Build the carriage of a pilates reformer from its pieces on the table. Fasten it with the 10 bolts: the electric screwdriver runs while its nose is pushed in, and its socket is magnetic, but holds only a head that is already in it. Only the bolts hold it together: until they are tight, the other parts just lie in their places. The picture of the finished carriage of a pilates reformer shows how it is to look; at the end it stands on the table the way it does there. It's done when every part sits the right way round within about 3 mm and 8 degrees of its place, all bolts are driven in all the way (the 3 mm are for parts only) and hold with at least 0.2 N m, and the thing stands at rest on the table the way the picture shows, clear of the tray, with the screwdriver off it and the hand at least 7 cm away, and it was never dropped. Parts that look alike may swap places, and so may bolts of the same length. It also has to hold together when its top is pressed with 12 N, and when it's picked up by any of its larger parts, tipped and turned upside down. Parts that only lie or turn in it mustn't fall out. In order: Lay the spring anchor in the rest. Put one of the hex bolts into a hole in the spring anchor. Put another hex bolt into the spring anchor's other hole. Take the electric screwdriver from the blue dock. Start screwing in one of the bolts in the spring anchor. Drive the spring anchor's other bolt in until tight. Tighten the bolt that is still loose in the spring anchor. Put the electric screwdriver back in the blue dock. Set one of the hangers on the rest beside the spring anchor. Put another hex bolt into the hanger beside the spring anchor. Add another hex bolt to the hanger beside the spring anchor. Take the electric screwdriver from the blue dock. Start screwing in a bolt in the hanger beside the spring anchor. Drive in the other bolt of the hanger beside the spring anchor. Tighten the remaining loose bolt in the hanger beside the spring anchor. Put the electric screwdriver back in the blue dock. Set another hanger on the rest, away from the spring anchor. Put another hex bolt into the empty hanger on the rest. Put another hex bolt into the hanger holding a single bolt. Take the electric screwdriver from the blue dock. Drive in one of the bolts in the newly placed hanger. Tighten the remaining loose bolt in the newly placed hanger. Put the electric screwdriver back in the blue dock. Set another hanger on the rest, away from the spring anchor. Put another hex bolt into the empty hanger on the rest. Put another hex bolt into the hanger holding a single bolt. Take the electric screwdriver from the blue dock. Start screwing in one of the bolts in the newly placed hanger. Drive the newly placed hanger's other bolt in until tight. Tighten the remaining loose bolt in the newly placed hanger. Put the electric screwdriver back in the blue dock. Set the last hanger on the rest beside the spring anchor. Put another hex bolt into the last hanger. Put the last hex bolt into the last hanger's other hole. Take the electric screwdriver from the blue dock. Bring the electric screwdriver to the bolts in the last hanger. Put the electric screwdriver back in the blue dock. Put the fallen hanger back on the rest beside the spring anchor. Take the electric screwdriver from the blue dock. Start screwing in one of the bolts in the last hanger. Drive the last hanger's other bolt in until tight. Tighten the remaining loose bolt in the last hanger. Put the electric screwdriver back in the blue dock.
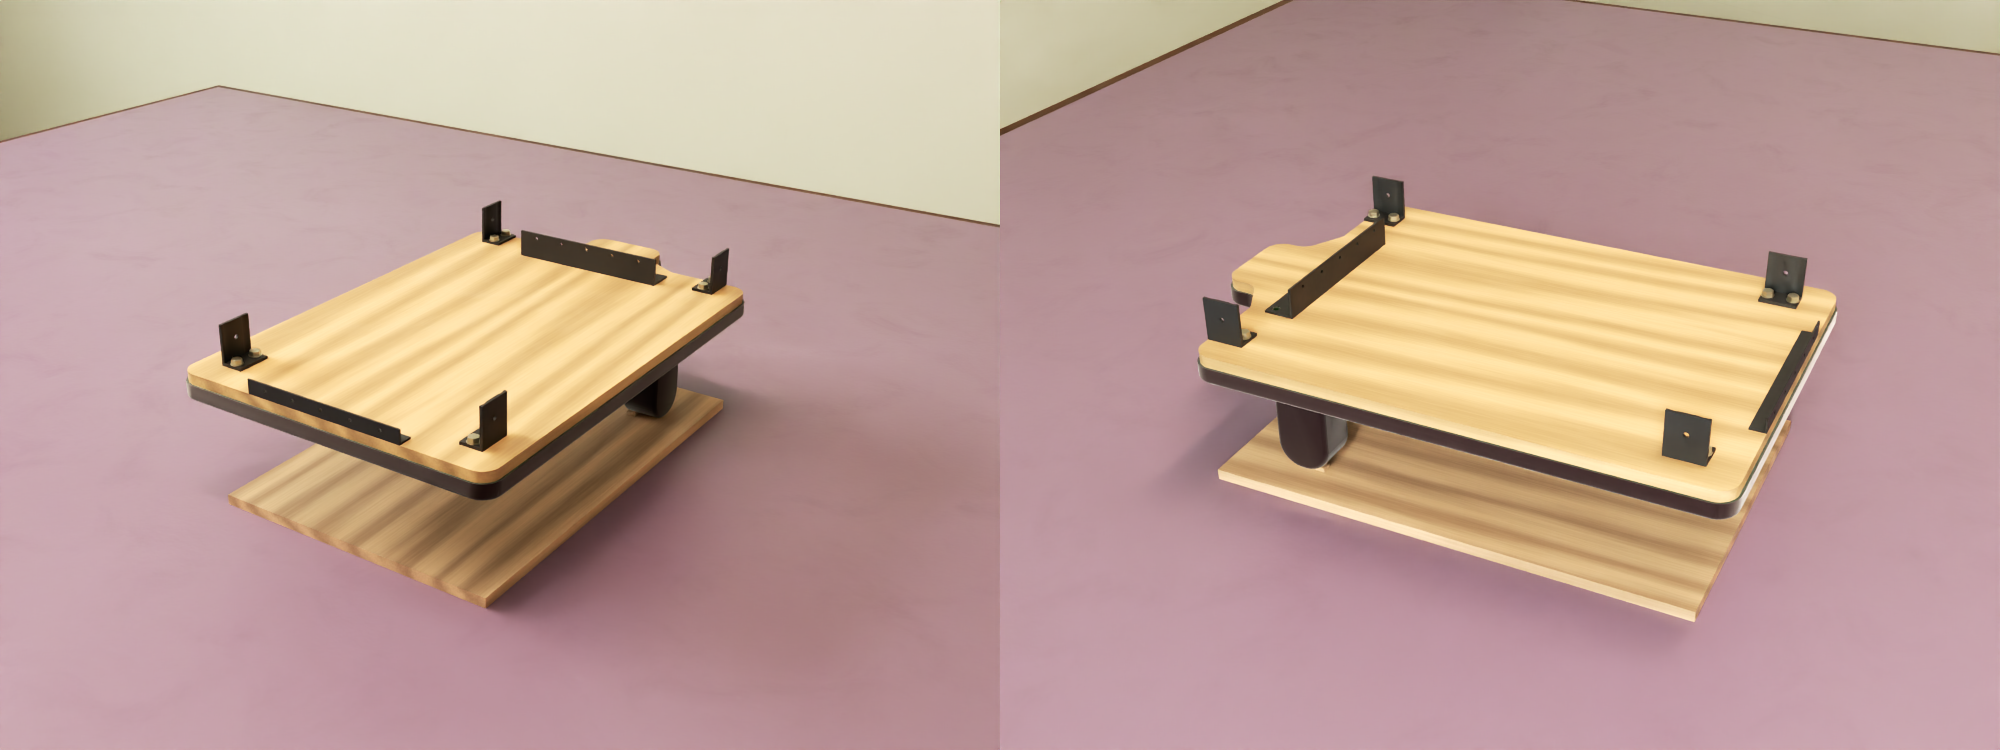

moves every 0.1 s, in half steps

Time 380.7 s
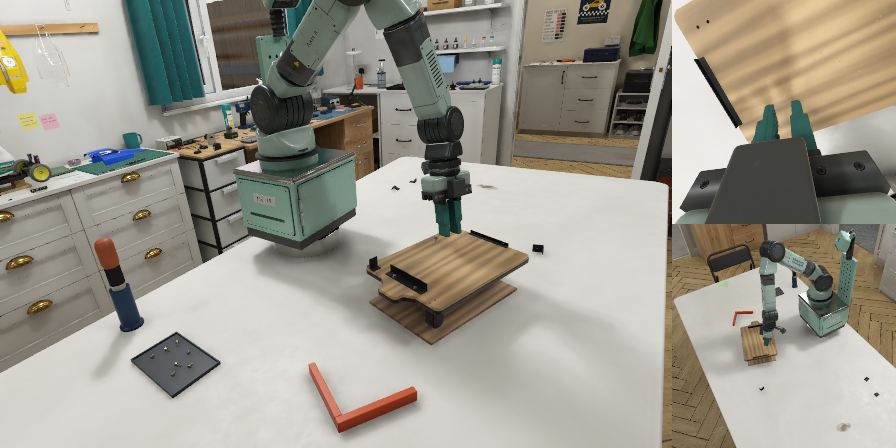C525 R554604454507598481408499461019e513474461

R498496500469524487500
R498496500469524489500
R498496500469524491500
R498498502469524493500
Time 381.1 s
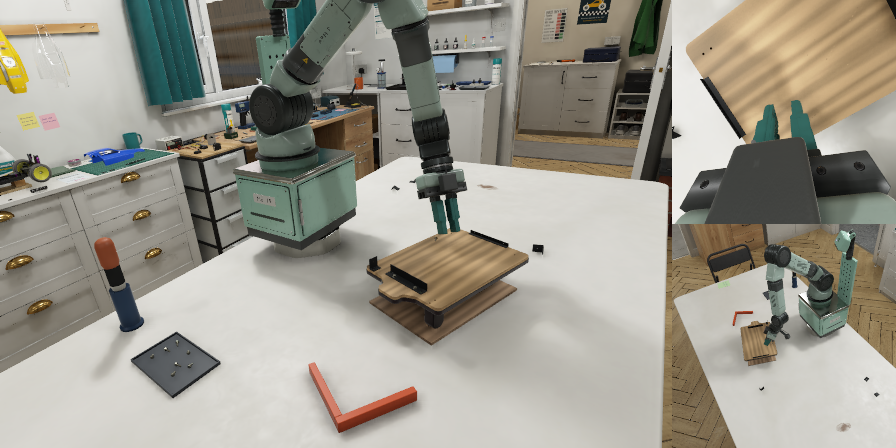C525 R553603454509589456402500479019e521474471

R496498502468522495500
R496498504468522495500
R494498503468524497500
R493500505468524499500
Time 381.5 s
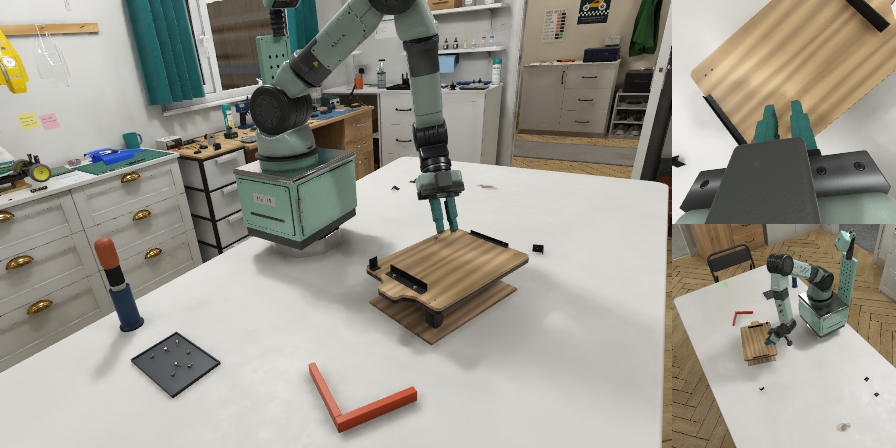C525 R552602455504579438400500493019e530480478

R491500507466524501500
R491500507466522501500
R491500507468522503500
R491502507470522503500
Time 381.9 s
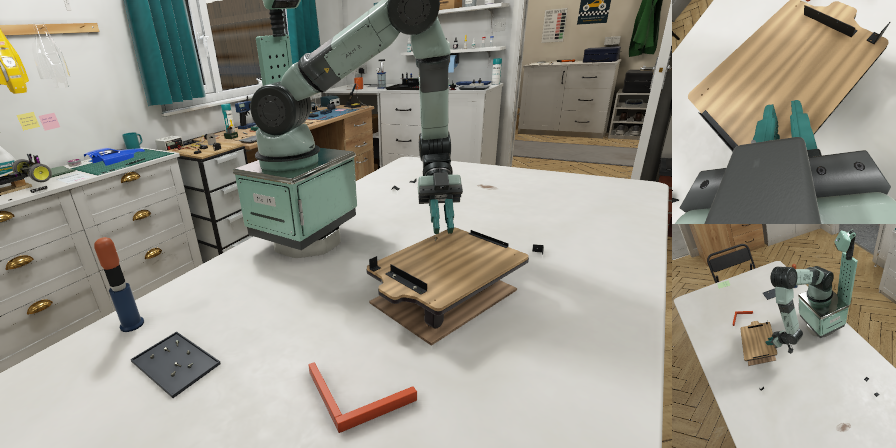C525 R551602456492562422401500510019e540489486

R491502509467524505500
R489502509467524507500
R491502509469522507500
R491504509473520507500
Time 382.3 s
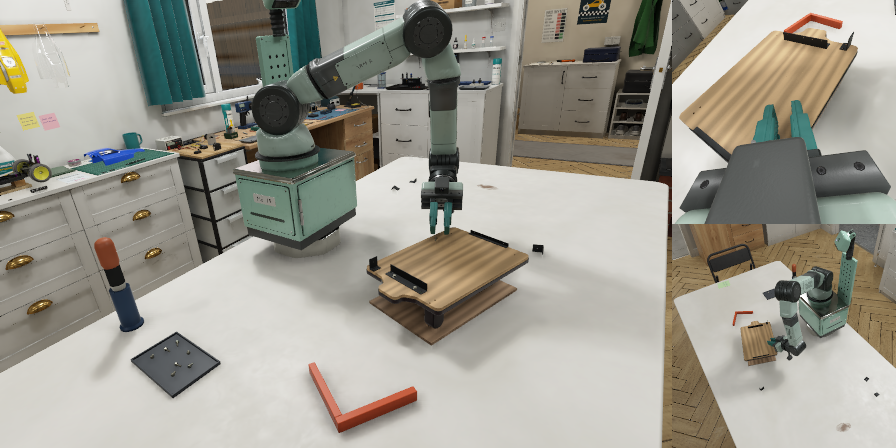C525 R549603458475542412404500527019e548502494

R491506507475518508500
R493506507481514508500
R495506506487510505500
hold
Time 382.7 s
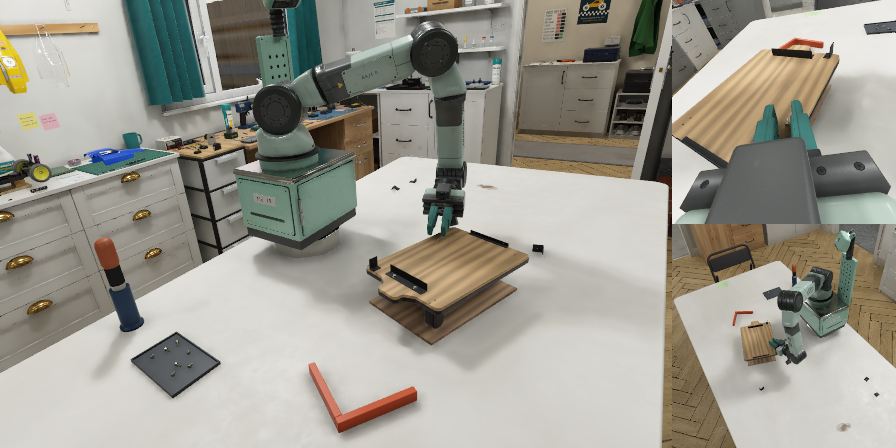C525 R547604460462525411408500539019e552511498

R498500500498502502500
hold
hold
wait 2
R500502500
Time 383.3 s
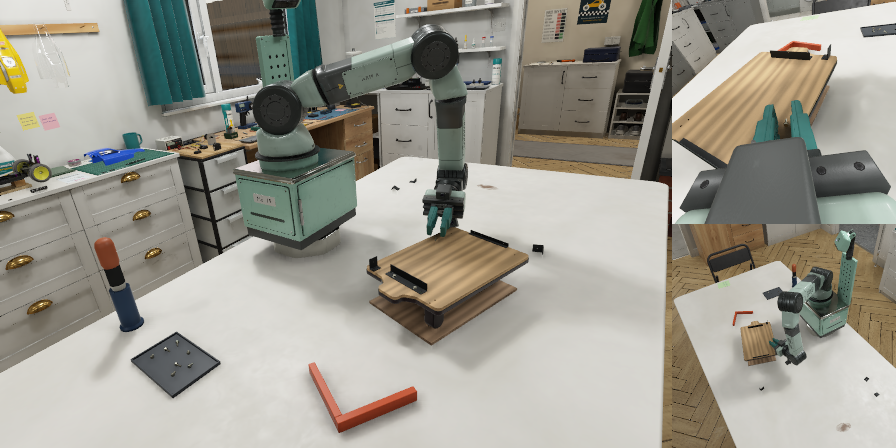C525 R547604460461524411408500540019e552512498

R500506498
R502510498
R502508498
R500506500
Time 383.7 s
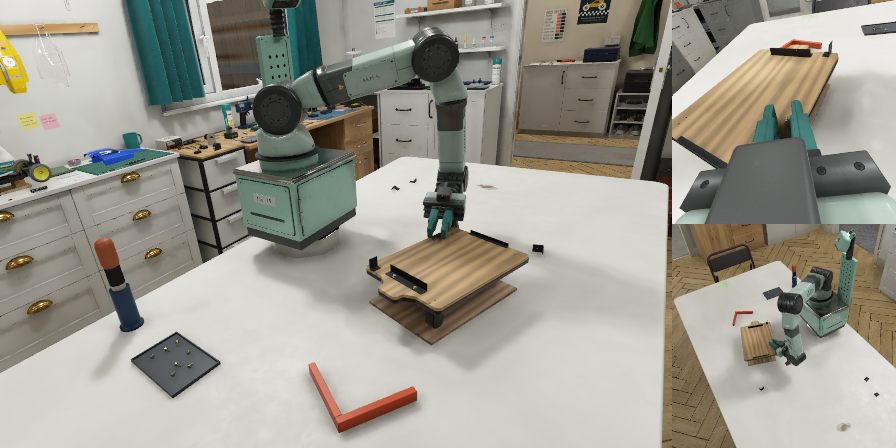C525 R547606459461524411408500540019e552513498

hold
R500500500500500500481
hold
R500500500
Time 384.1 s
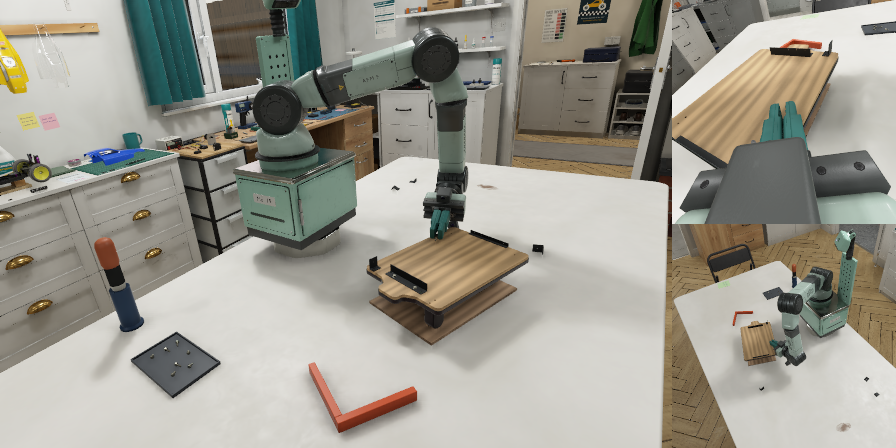C525 R547606459461524411408500540006e552514498

hold
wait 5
Re501498510
hold
hold
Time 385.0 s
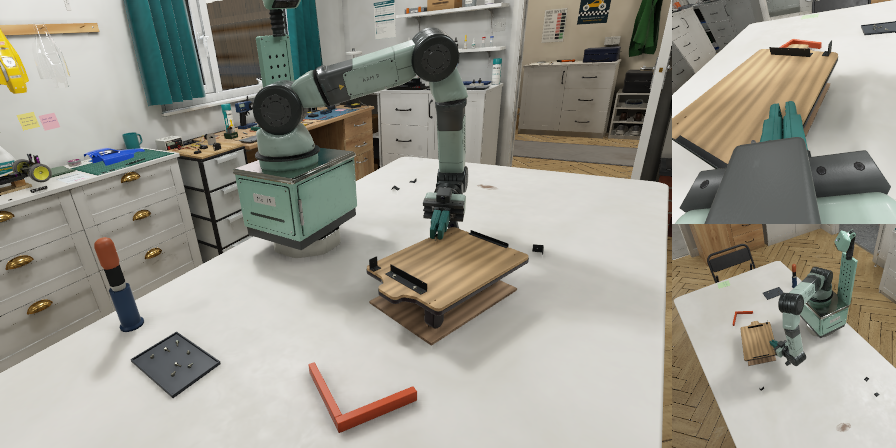C525 R547606460461524411408500540006e552513499

hold
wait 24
R503486494502496498500
R506462484506492497500
R509452471515486495500
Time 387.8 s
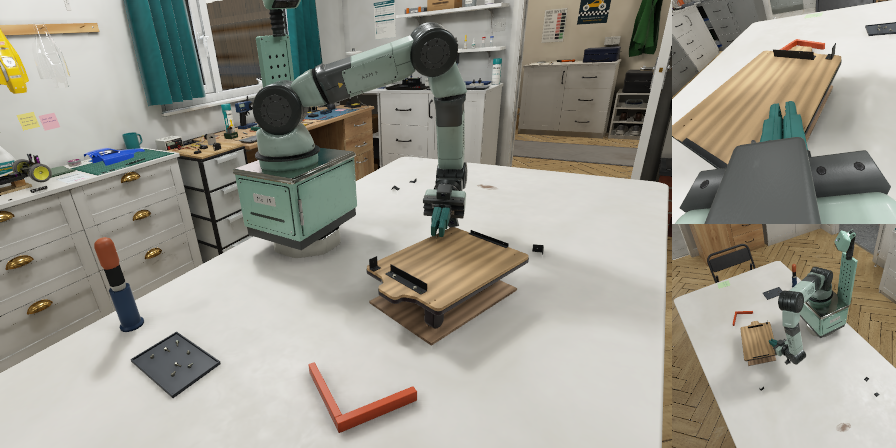C525 R547604459463525410408500538006e551509498

R510458459521478494500
R511472451525474492500
R511482451527474495500
R507490452527474495500
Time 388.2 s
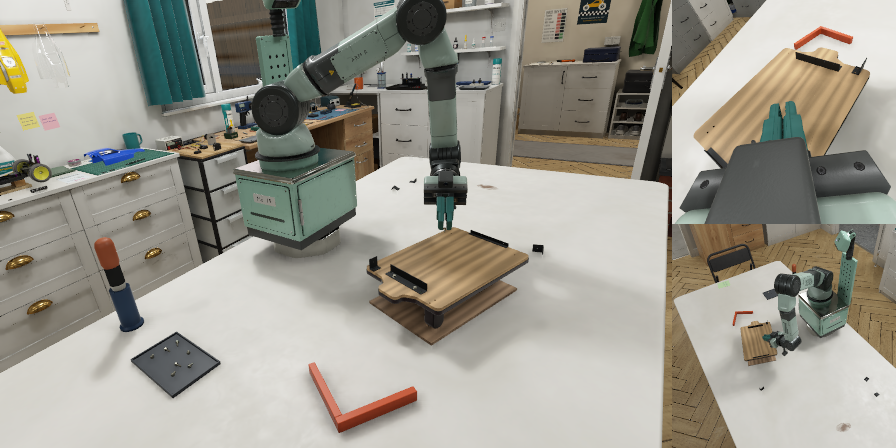C525 R550596448481542411402500521006e543492490

R502494454526474497500
R498496456526474499500
R498498462526474499500
R493498465528472499500
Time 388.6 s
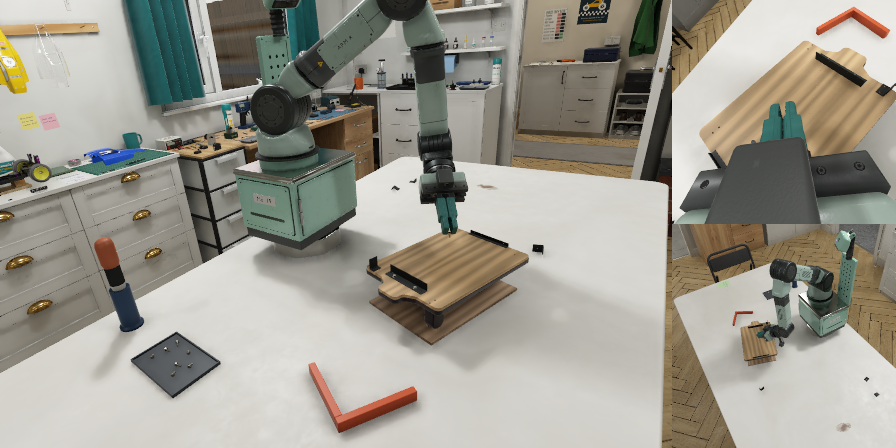C525 R550595439498559419400499502006e533481481

R491500469528472501500
R489502471526474502500
R487506473526474504500
R484506476526474504500
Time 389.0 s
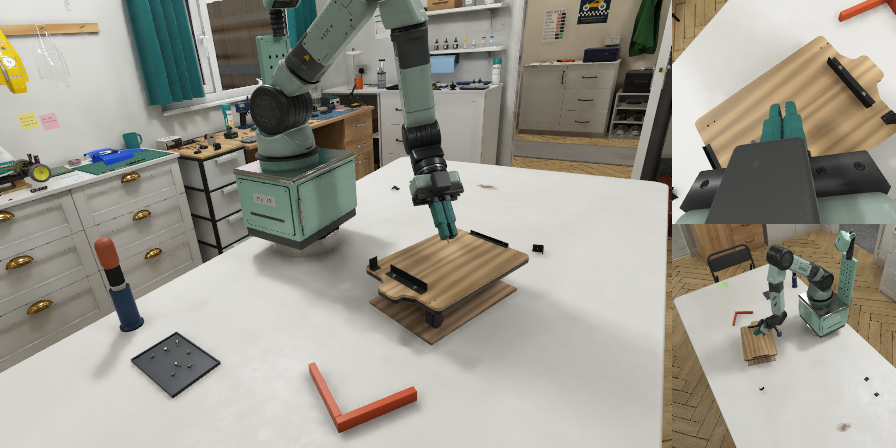C525 R548595434511572431401500484006e522473473

R480506480527474507500
R475506484525474508500
R473506485525472508500
R471508487525472510500
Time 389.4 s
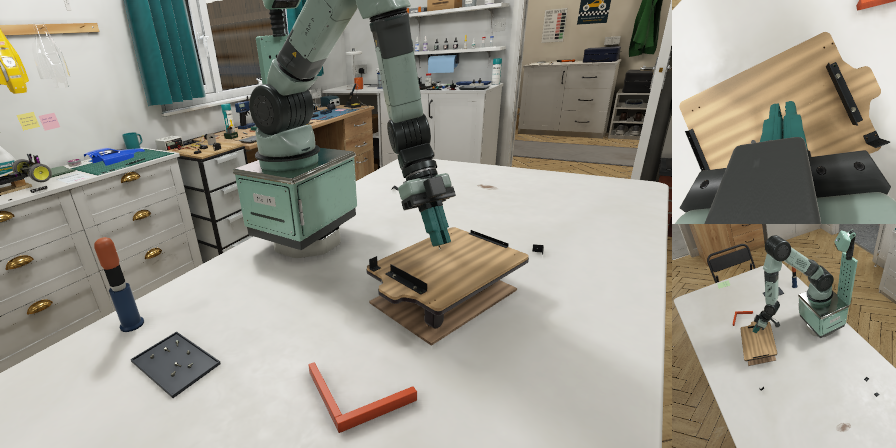C525 R542597430519585451407500463006e511468466

R467508489525474512500
R465510493523474512500
R460510494523474514500
R456510498523474516500
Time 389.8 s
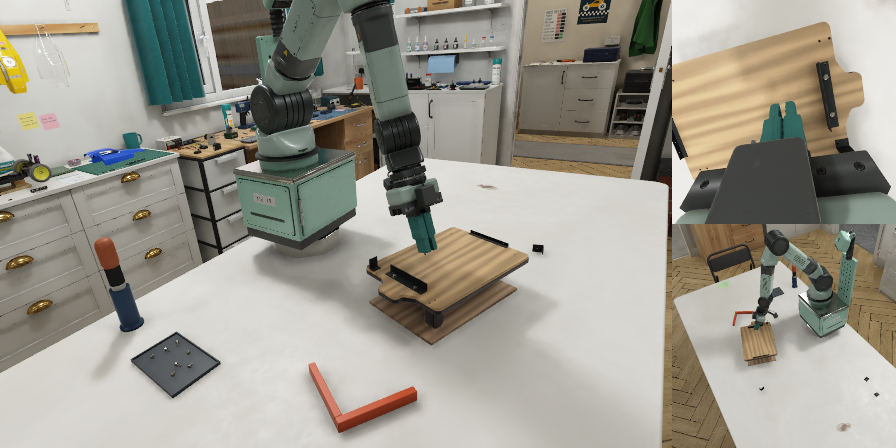C525 R535599428519594471416500445006e504467462

R454510502523474516500
R451512505521474516500
R449514509520474518500
R447512509518474518500
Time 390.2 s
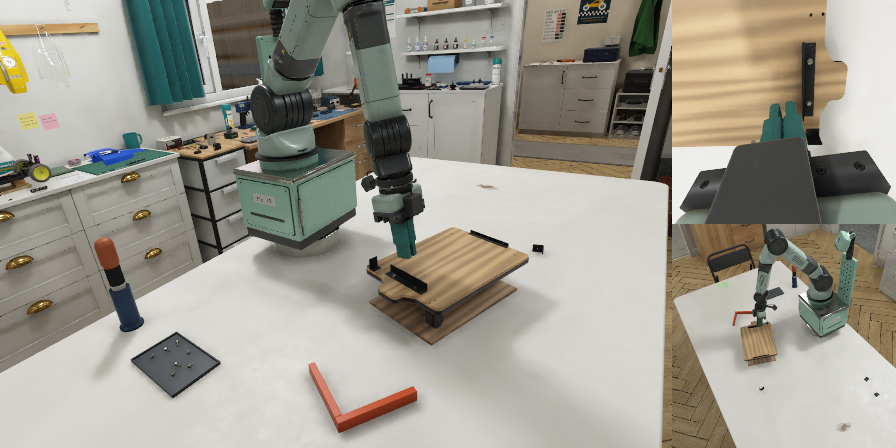C525 R524601429511599489428500430006e502467460

R451510511514476517500
R459510510511482515500
R469508509509488511500
R482506504505492507500
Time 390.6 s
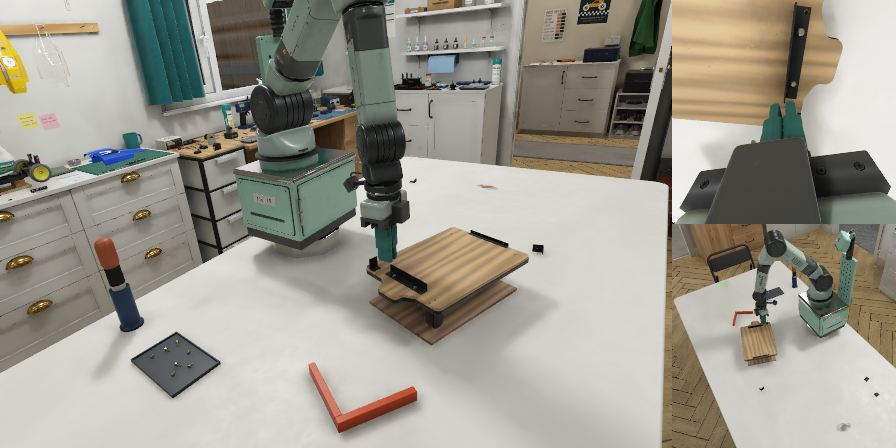C525 R516603431502600499439500421006e504468459

R492502501
R498500500500500502500
R500500500
hold
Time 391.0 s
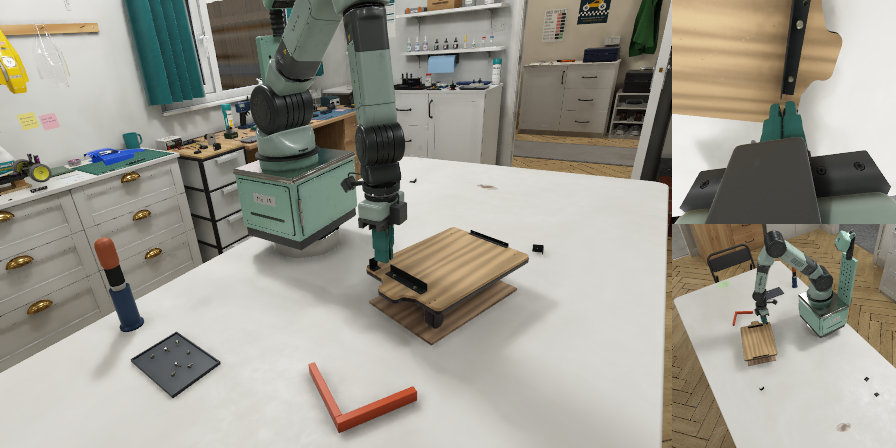C525 R515604432500600500440500420006e505469459

hold
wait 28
R500502502
R498508502
R498512502
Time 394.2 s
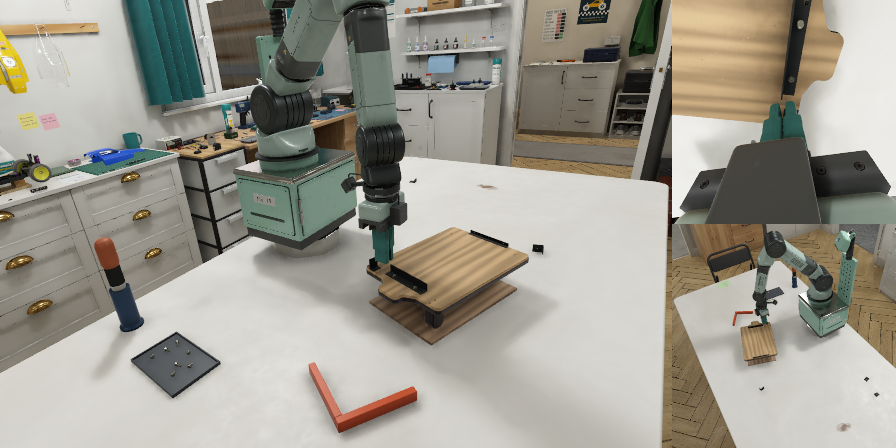C525 R515604432500600500440500420006e505469459

R498512504
R498510504
R498508502
hold
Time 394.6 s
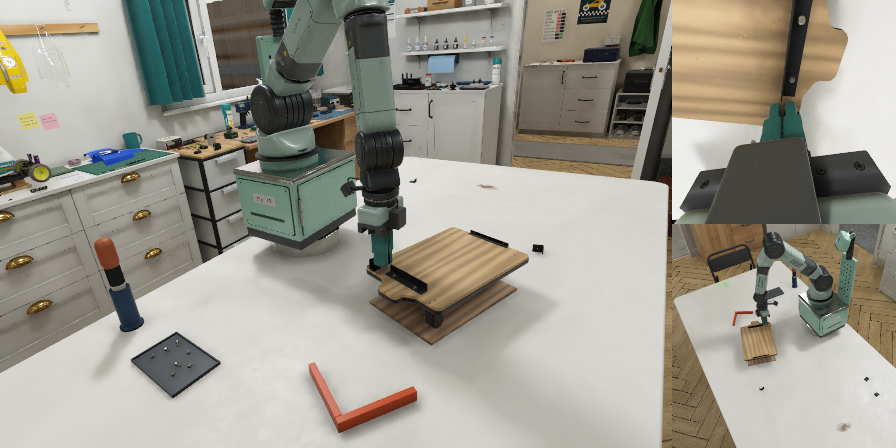C525 R514606432500600500440500420006e505470457

hold
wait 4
R500502500
R500502500502500502500
R500504500
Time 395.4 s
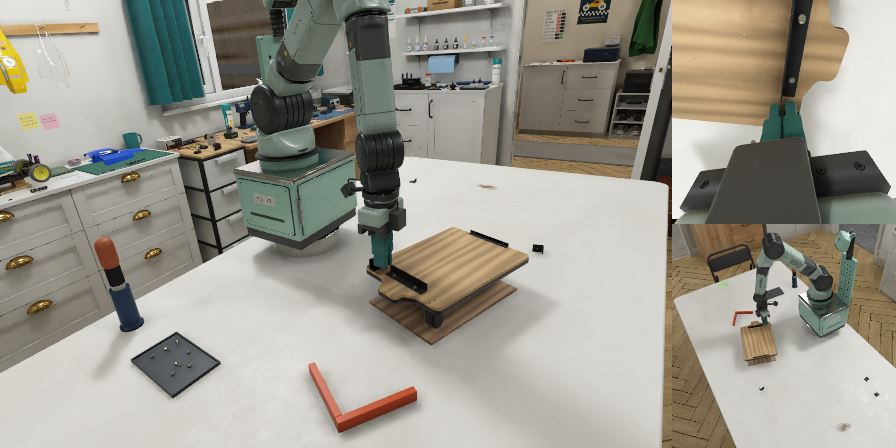C525 R514607432499600501440500420006e505471457

R500504500
R500504500
R500504500
hold
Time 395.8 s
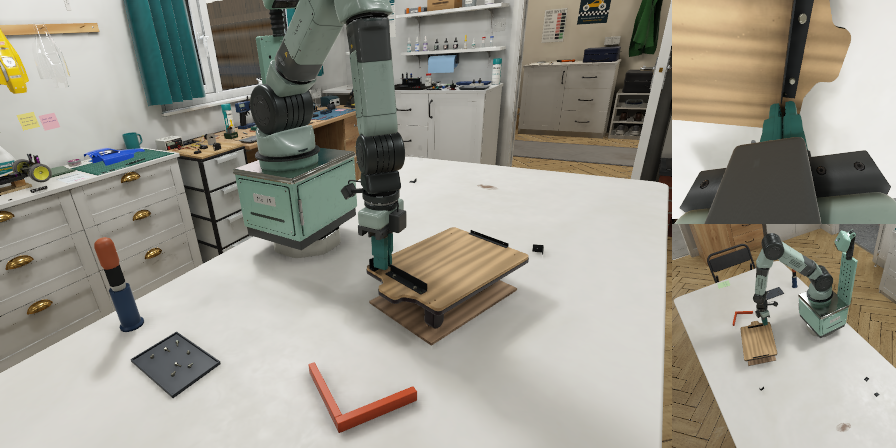C525 R514608432499600501440500420006e506472457

hold
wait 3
Re494500495
hold
hold
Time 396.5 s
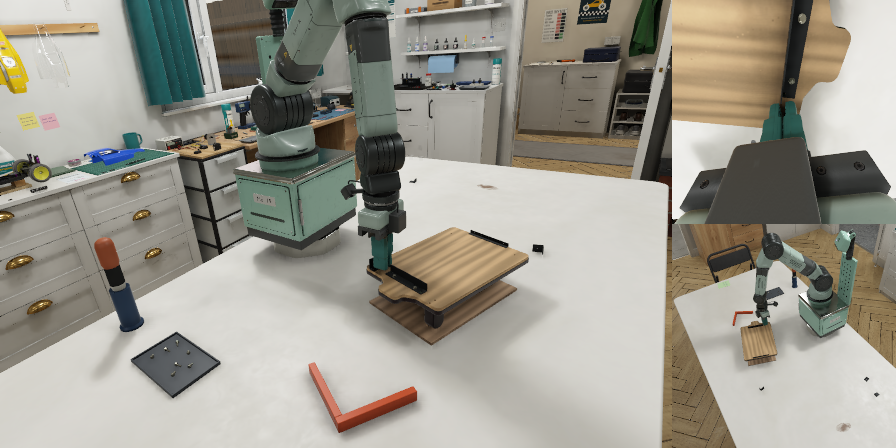C525 R514608432499600500440500420006e505472456

R500502502
hold
R500502500500500500514
R500502500500500500505
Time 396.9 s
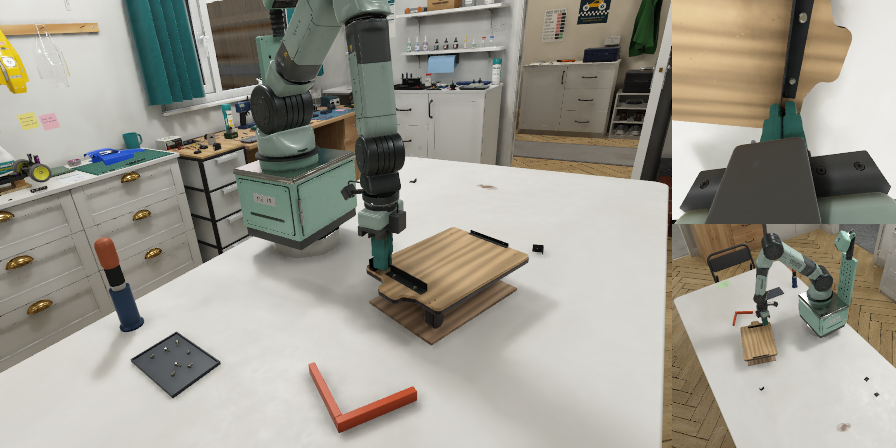C525 R514608432499600500440500420006e505472456

hold
hold
hold
hold
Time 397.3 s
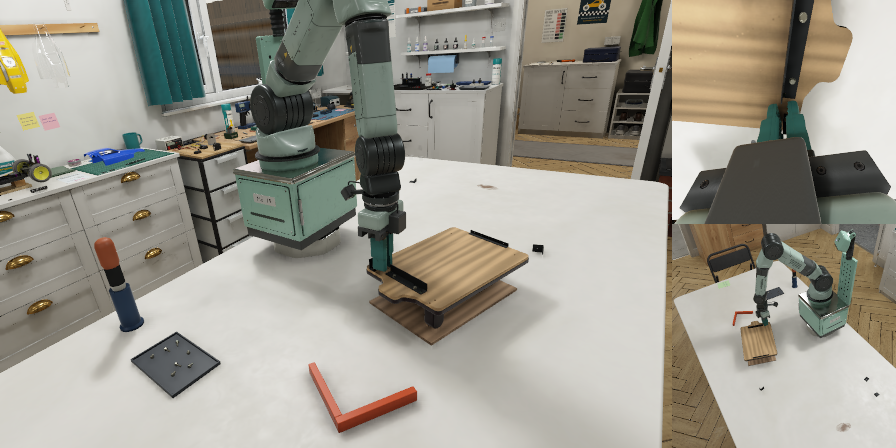C525 R514608433499600500440500420011e505472456

hold
R500494500
R500484500
R502470498
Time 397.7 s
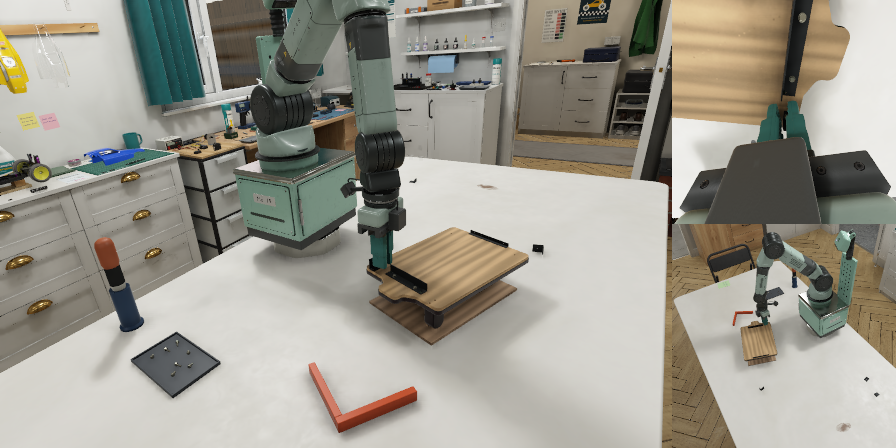C525 R514606433499600500440500420011e505471457

R502462496
R502472498
hold
hold
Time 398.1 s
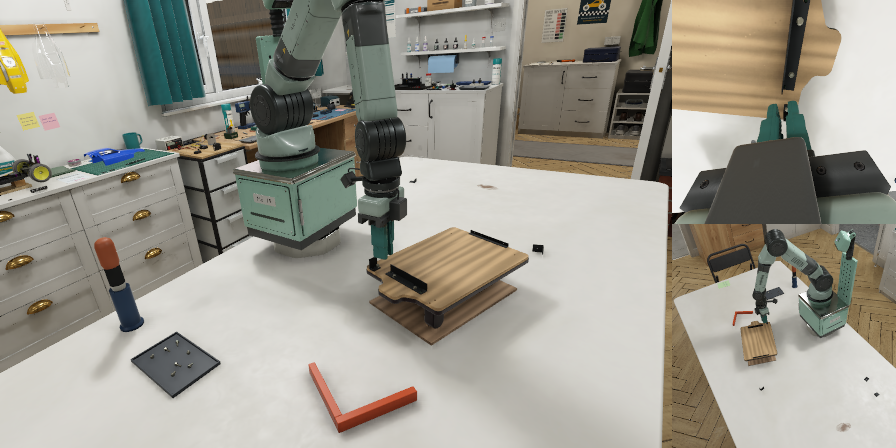C525 R514602432499600500440500420011e504467461

hold
Re487498491
hold
hold
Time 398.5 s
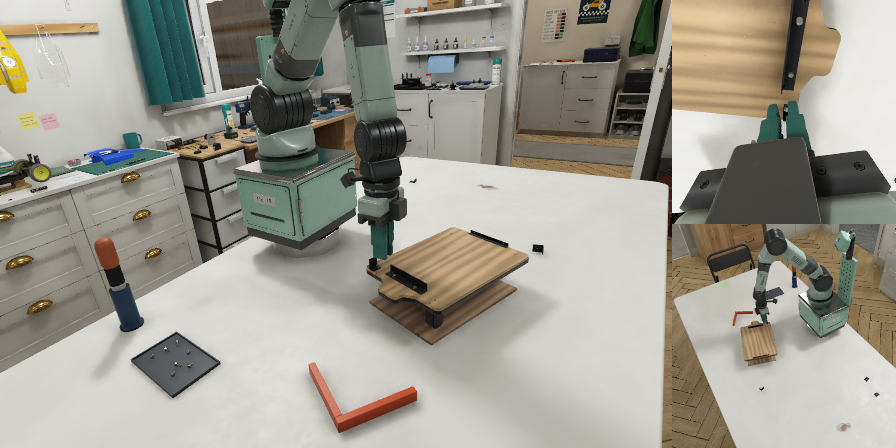C525 R514602432499600500440500420011e502467460

hold
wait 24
R496500498
R477494492498498500500
R449490485496496498504
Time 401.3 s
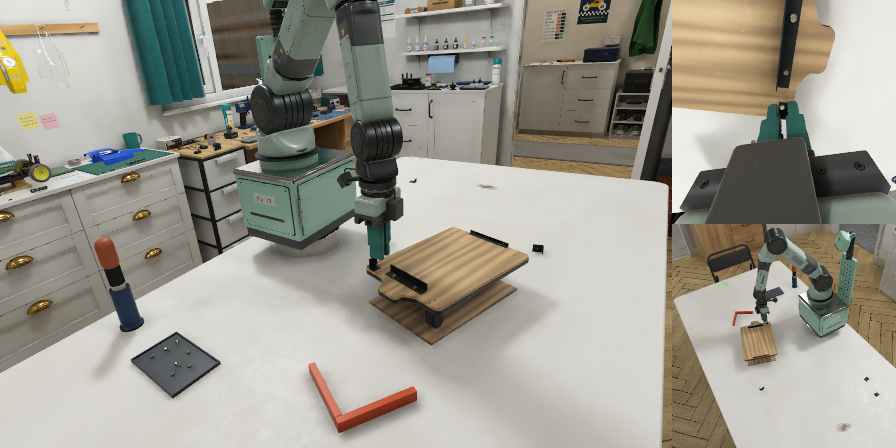C525 R513601432499600500440500420011e501467459

R420496478497496494500
R402506473497494494500
R399510468497494494497
R399514468495494493500
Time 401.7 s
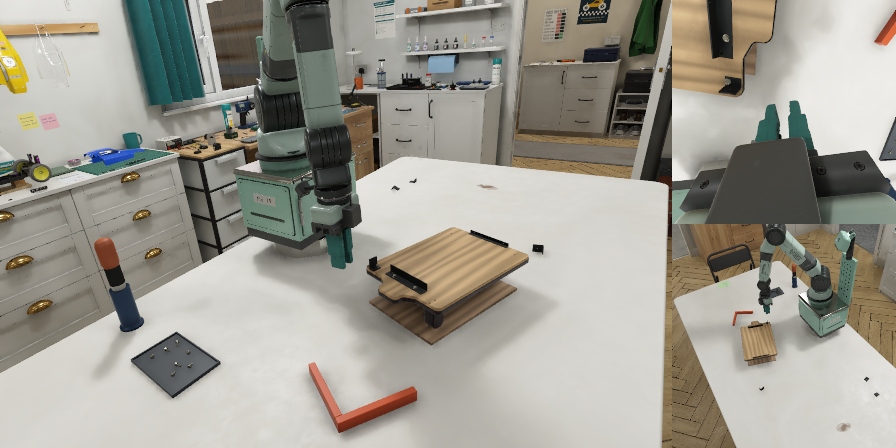C525 R491602425504600497444500417013e483465452

R397518468495494493500
R396520472497494494500
R398520472497494494500
R394520472495494493500
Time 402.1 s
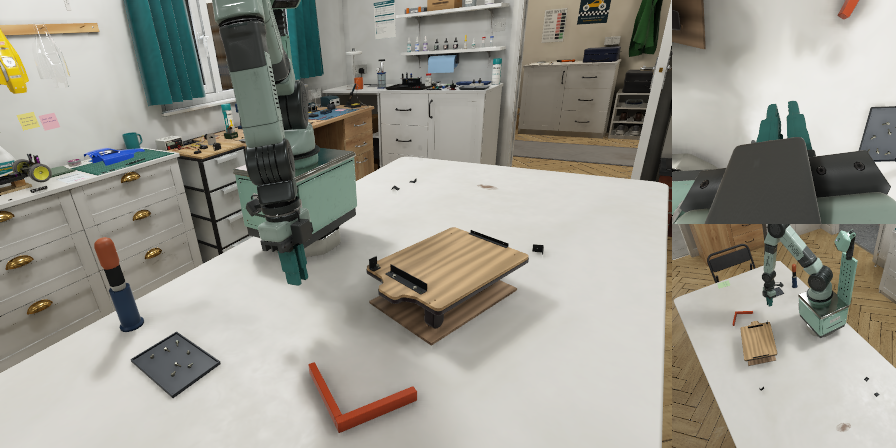C525 R469606420510599494448500415012e460469445

R398522474495494491500
R402522473497494492500
R400524472497494494500
R394526470497494494500
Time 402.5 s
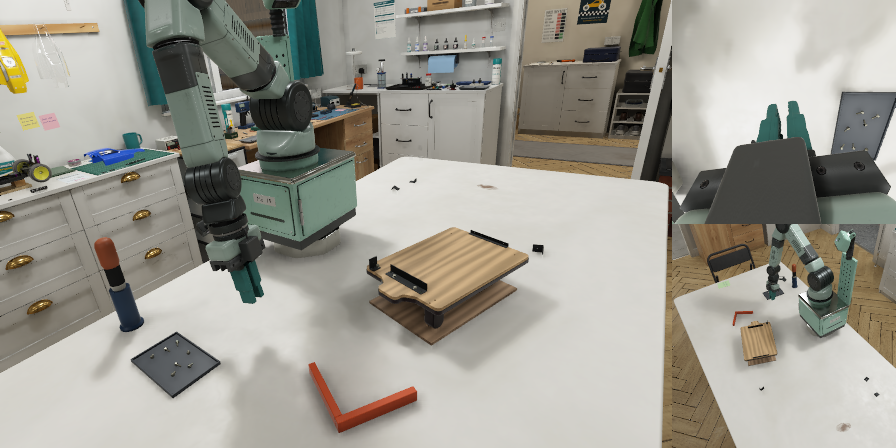C525 R448611414515598492452500412012e435475445

R394528470497494494500
R394528472497494494500
R398528472495494493500
R400528472495494493500
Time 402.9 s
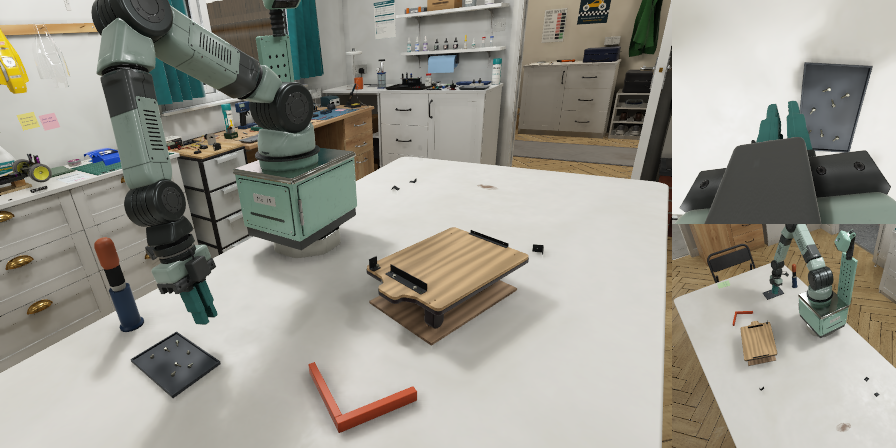C525 R429616409520597490455500411012e413485450

R408530475497494494500
R420532478499496494500
R441532484498498496500
R463526490498498498500
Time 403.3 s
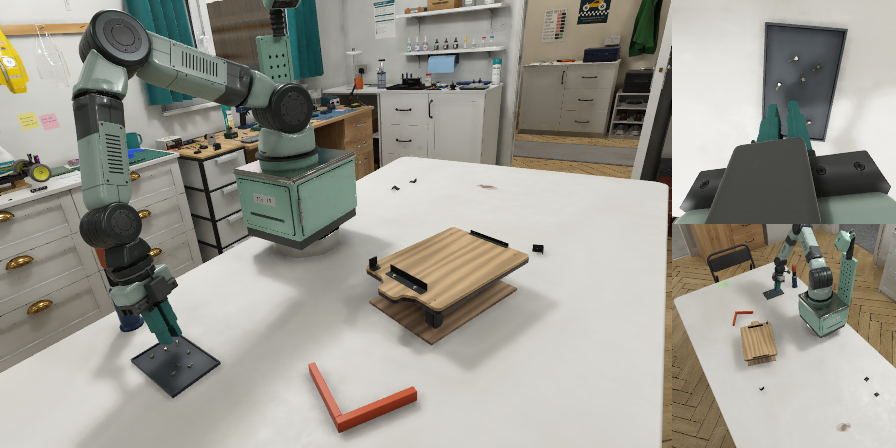C525 R412623405525596489458500409012e399497455

R482514496
R492506499
hold
hold
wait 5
